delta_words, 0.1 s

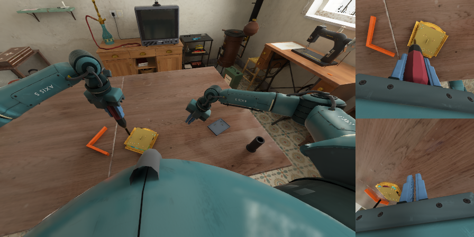R 59 506 395, -43 90 1, 84 40 -36, 6. L -252 366 323, 0 100 1, 99 0 -15, 33. Base. Camera 581, 0 77 63, 100 0 0

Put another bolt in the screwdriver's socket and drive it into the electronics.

R right 36 down 2 away 5 tipnear 6 cw 16 tipright 5 open 2 L up 1 close 33 B500500500
